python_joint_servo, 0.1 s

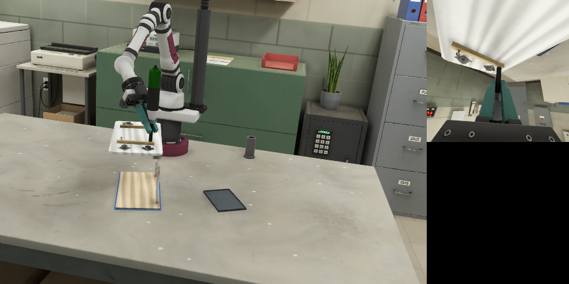R joints 10 21 109 59 50 -124, 489 77 243, 52 57 -64, -74 67 0, 11. Camera 1778 473 669, -94 -15 -32, -19 98 9
arm.servo_j([0.172, 0.373, 1.910, 1.033, 0.878, -2.168])
arm.gripper.move(0.011)

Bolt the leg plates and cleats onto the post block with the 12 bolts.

arm.servo_j([0.194, 0.409, 1.859, 0.955, 0.969, -2.212])
arm.gripper.move(0.000)
